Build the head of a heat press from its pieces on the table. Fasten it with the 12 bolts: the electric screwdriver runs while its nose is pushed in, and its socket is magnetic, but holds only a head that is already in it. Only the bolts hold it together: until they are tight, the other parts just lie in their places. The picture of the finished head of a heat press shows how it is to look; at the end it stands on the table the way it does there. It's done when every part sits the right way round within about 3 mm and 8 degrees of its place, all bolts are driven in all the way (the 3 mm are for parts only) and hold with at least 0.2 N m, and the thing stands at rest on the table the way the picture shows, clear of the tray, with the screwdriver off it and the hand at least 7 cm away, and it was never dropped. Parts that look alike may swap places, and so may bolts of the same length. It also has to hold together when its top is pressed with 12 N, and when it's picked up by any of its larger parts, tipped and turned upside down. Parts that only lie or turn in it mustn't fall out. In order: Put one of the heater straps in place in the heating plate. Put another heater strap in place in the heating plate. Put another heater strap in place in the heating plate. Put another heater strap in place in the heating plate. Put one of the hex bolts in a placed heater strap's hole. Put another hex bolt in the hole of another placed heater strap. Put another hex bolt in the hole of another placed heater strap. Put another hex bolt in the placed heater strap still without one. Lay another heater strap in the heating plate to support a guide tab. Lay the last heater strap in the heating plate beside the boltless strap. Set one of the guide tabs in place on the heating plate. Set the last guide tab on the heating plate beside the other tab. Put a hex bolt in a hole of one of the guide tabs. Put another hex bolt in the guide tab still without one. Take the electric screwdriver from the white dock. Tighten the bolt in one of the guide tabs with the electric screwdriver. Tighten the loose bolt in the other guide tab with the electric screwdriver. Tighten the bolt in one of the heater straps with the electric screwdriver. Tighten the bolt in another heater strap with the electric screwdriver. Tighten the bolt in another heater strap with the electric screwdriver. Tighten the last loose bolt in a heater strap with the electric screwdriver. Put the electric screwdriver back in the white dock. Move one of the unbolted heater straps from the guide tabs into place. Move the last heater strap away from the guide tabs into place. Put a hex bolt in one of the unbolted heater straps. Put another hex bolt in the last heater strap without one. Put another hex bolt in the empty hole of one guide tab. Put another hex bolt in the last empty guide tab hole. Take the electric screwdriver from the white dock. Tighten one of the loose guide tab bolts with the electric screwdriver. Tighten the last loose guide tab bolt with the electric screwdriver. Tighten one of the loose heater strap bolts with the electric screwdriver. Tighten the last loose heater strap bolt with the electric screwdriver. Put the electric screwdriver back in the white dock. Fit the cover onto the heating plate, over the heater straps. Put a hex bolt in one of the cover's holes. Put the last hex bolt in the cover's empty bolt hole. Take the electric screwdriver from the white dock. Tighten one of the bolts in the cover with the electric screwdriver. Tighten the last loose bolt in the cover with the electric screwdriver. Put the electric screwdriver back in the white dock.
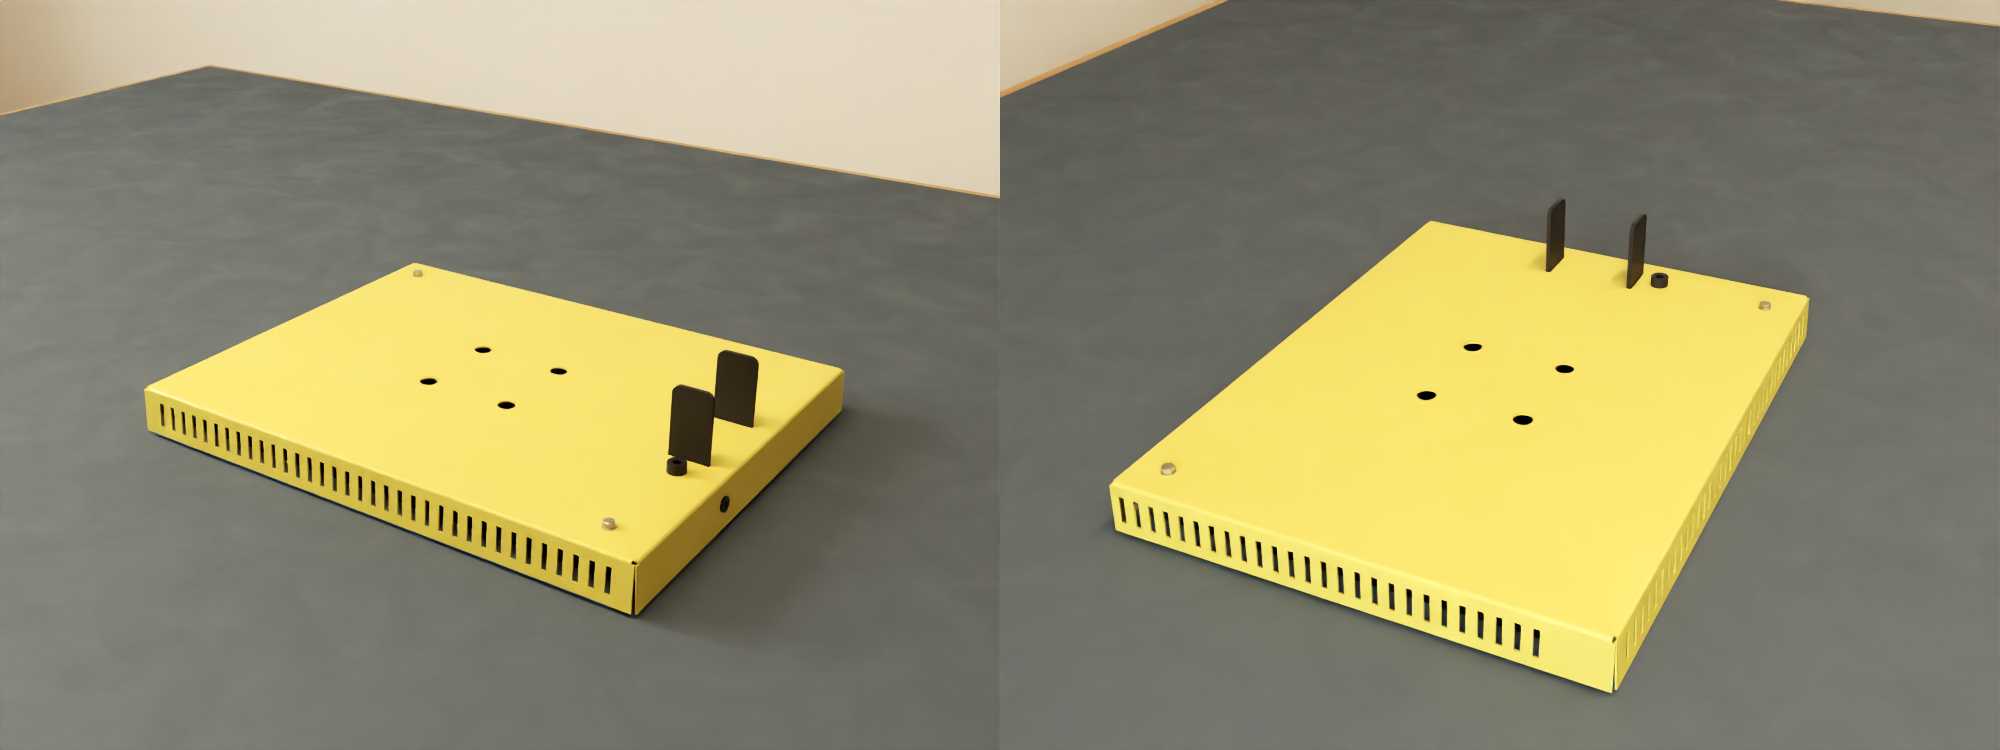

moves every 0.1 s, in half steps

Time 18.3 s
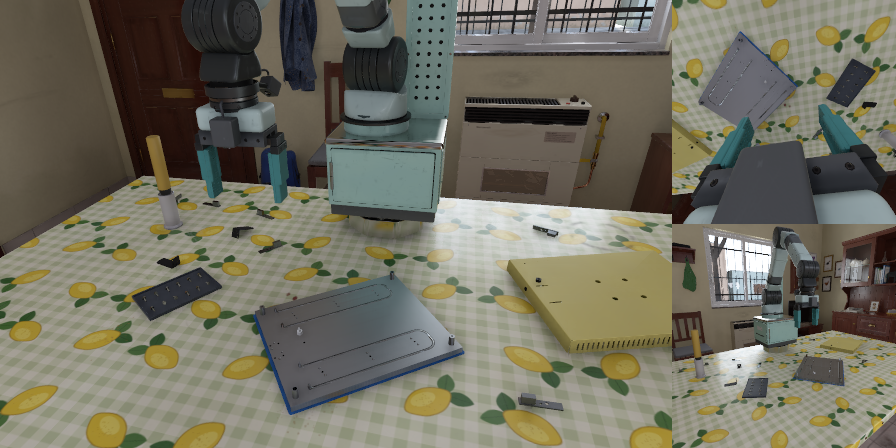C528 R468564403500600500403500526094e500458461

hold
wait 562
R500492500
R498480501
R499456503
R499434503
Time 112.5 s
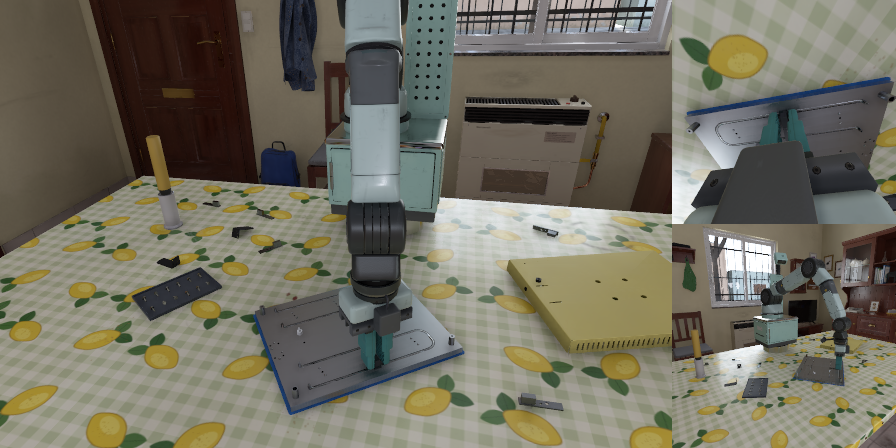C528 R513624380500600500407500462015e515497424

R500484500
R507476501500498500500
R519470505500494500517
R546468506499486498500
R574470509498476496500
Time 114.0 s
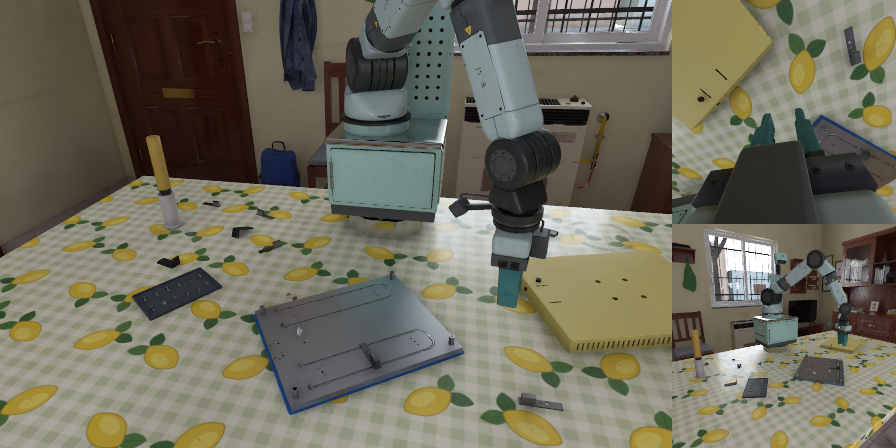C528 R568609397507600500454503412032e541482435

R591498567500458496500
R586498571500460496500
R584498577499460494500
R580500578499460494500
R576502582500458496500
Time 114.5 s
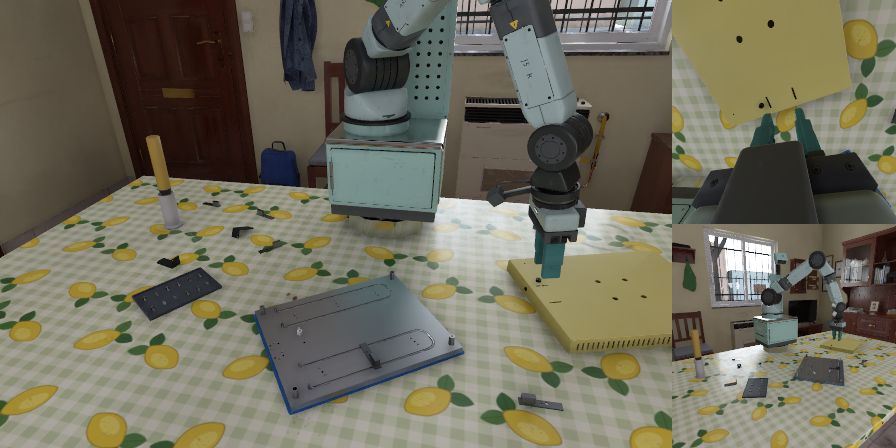C528 R592609417511599503492504400032e552480440

R570500583500458496500
R565502587500458496500
R559502590500460496500
R553506590500460496500
R550506589500460496500
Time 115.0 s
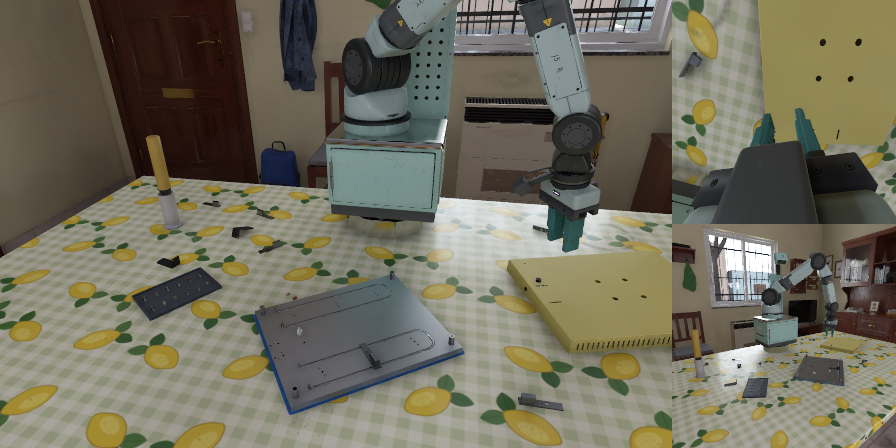C528 R608609439513599507528503404032e564480446

R547510597502458495500
R540512596502460495500
R535516598502458495500
R531520595500460496500
R524524590500462496500
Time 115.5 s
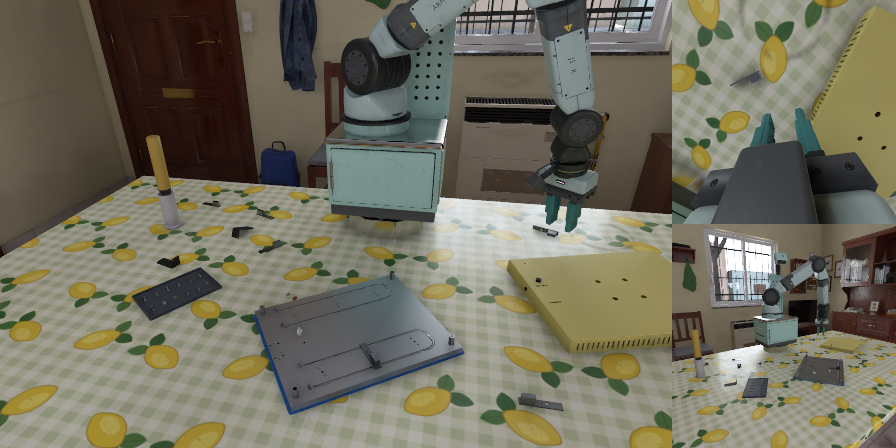C528 R619613464514598513561502421032e576482454

R519526581500466496500
R513526564502474495500
R508526542501482497500
R503524523
R502522510500496500500
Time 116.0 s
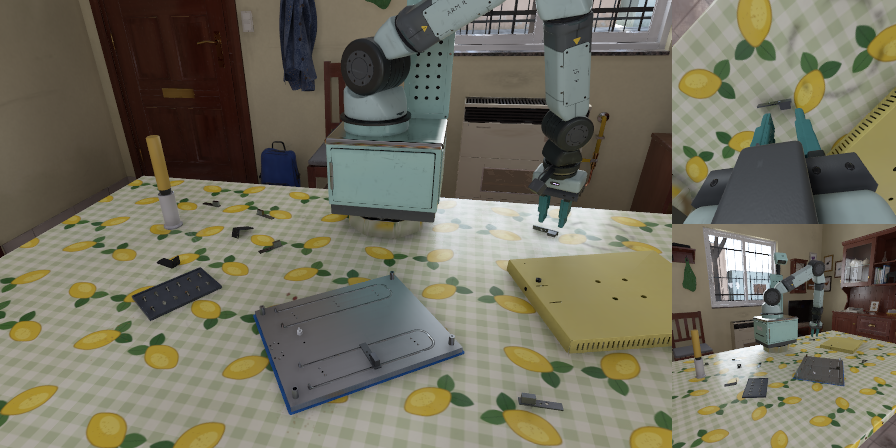C528 R622619478513598516576500435032e585486460

R499518503
R497510497
R499506498
hold
R500500500
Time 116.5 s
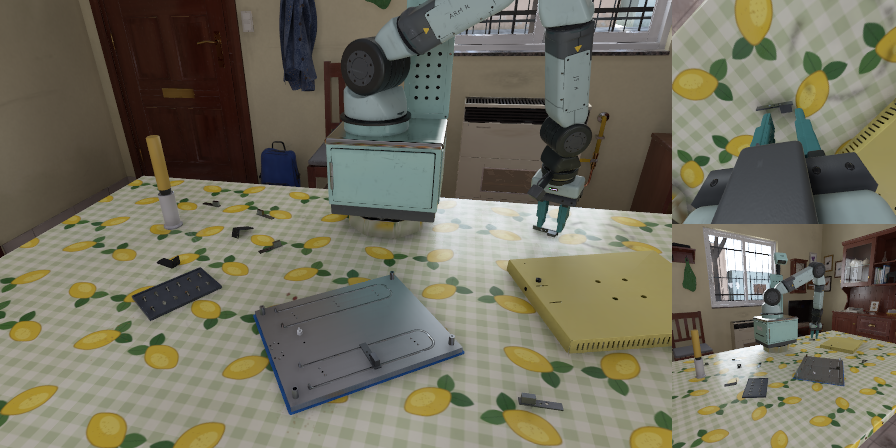C528 R622622478513598516576500436032e587489460

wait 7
R500502500
R500506500
R500510500
R501514497
R503518497
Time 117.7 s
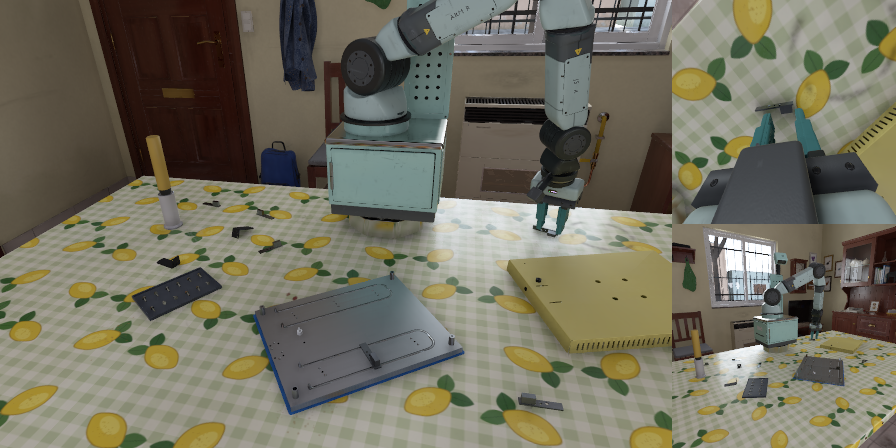C528 R622624478513598516576500436032e588490460

R503518497
R503516497
R501512497
R499508498
R500504500
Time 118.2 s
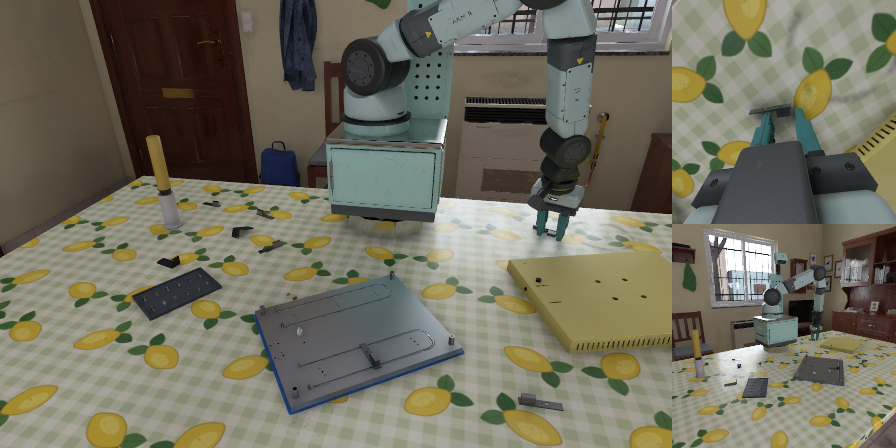C528 R622627478513598516576500436032e589493459

R500502500
hold
R500500500500502500468
hold
R500500500
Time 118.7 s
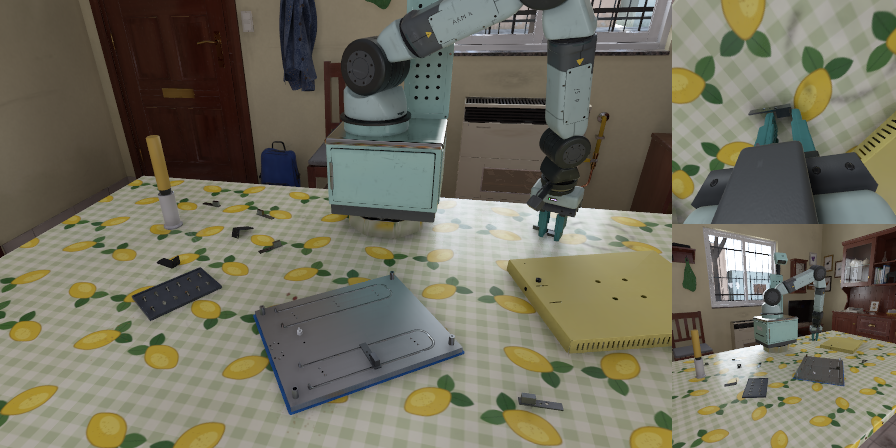C528 R622628477513598516576500435023e590493459

hold
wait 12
R500498500
R500494500
R500488500
R499484498
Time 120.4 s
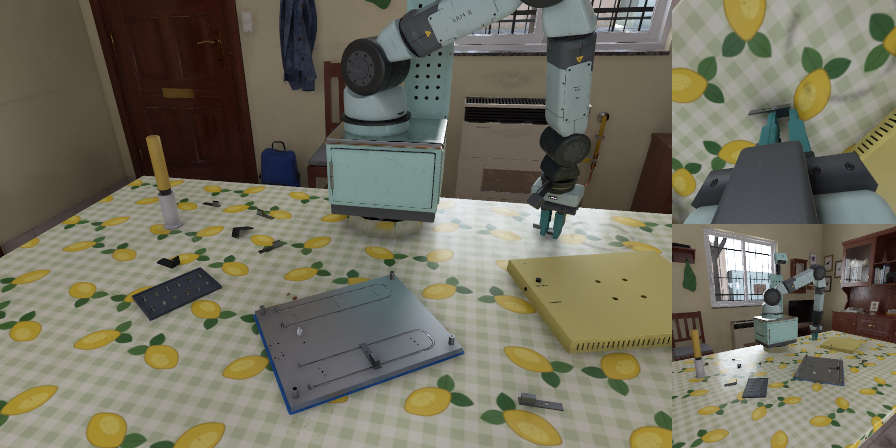C528 R622626477513598516576500435017e589492459

R496476486497500499500
R491470474492504501500
R483466451486508502500
R473462433480510504500
R462462414475512507500
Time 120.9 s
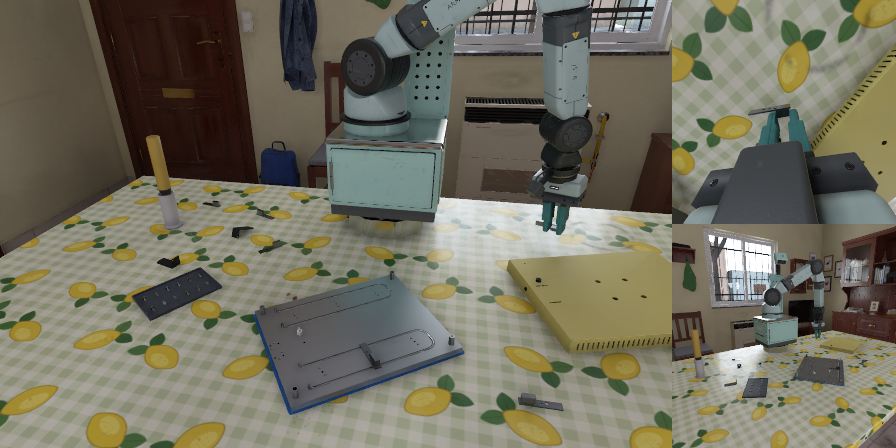C528 R618618466512599504572494431017e586484463

R453464405471514508500
R446470402470516511500
R440474404469516514500
R433478403471518517500
R430482406473516518500
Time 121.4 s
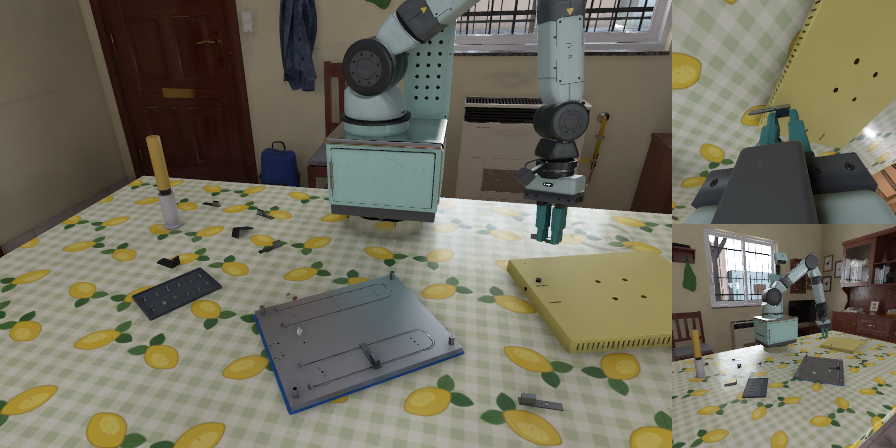C528 R602611441499598478563484424017e587477475

R427488410474516520500
R423490414475516522500
R419492420476516524500
R409492422477518528500
R407492432482518528500e535544511
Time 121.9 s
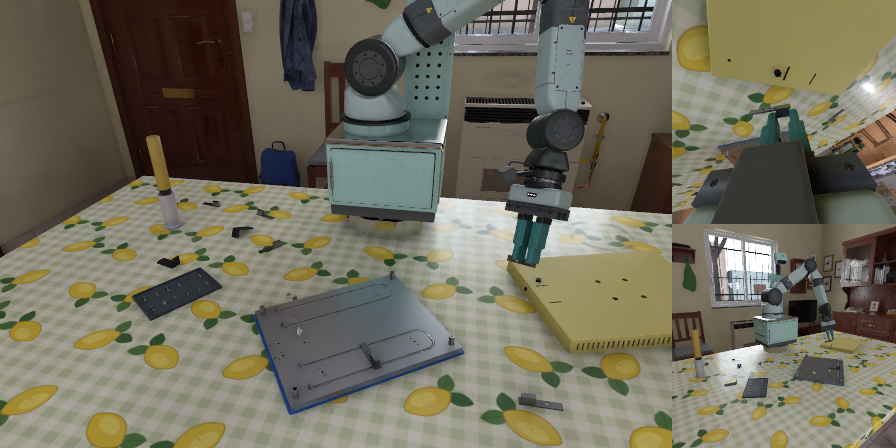C528 R581609421476589461556480419017e594483480

R402492441484518529500
R400494446484518529500
R398496451485518531500
R395498455489518533500
R392502458491520535500
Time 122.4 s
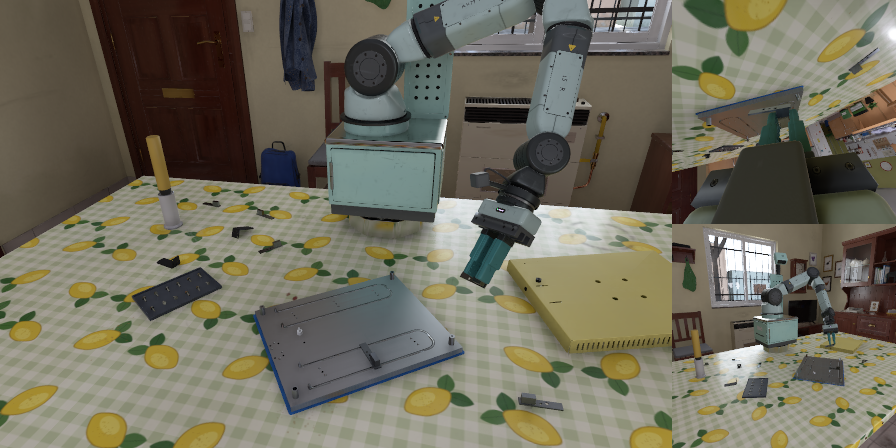C528 R558608409450576458548484414017e601496478

R393506466495520533500
R391510476497520532500
R389514481498520534500
R393520486499520533500
R401524489502520530500
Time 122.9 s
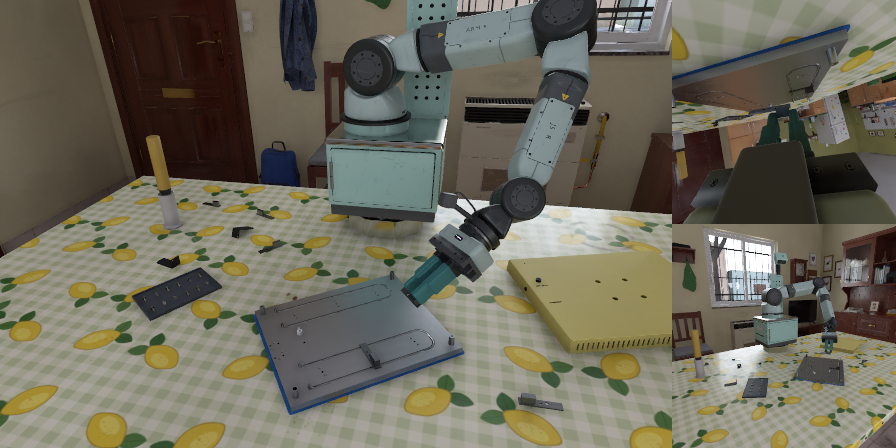C528 R530611403423556468535494406017e603515466

R416528493502518525500
R440528498502512519500
R462528499501508513500
R482524499
R493522499
